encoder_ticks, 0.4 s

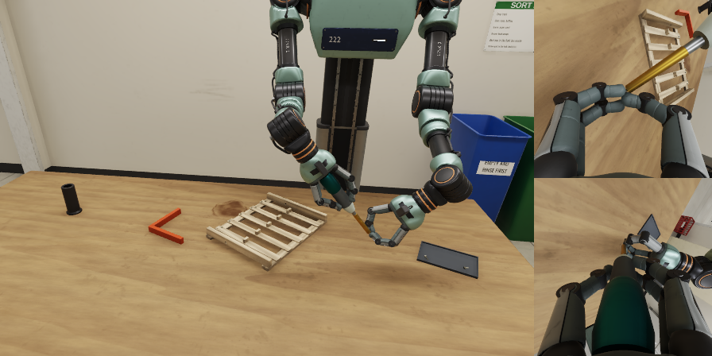R joints 24 -6 72 34 -94 -107, 543 -41 192, -2 63 -78, -37 72 59, 21, tips 0 -20 145, 12 19 146, -12 16 146. L joints 26 -3 46 44 -76 37, 530 40 86, 0 -71 -70, -66 -53 54, 0, tips 0 7 128, 12 -5 129, -12 -5 130. Torso joints 864. Base. Camera 1306 -138 605, -90 -11 -43, -13 99 1
2319,1975,2866,2430,978,835,21,0,-20,145,12,19,146,-12,16,146,2343,2012,2571,2551,1183,2473,0,0,7,128,12,-5,129,-12,-5,130,864,0,0,2048

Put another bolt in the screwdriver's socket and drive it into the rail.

2318,1975,2868,2430,977,836,6,0,3,135,12,-1,137,-12,2,141,2343,2012,2572,2550,1183,2473,9,0,15,129,12,-11,130,-12,-12,131,864,0,0,2048
